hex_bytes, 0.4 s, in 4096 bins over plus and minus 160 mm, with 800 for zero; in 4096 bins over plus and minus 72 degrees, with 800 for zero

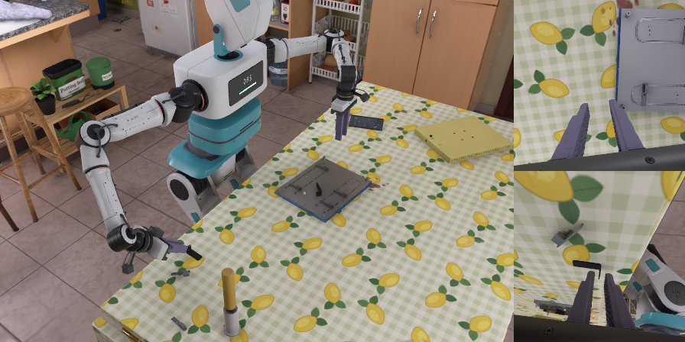R -259 1108 1058, 47 70 54, -76 0 66, 17. L 312 1034 1578, 0 100 0, -57 0 -82, 34. Base. Camera 1153, -1 61 79, 100 2 0

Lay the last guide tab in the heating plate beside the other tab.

80180B8518057FD7FBDE6800800800800800800BC7800800800
